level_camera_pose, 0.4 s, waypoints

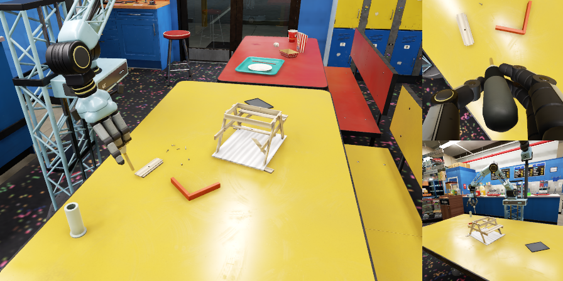R -304 489 864, 21 97 15, 65 -3 -76, 21, tips 0 -21 175, 30 19 177, 0 24 178, -30 95 176. Base. Camera 729, 0 49 87, 100 1 0
R424622466521597515565497424021t500500500i500500500m500500500r500500500 B500500500

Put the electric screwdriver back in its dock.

R398614435505600497552494414007t500523489i500481492m500482493
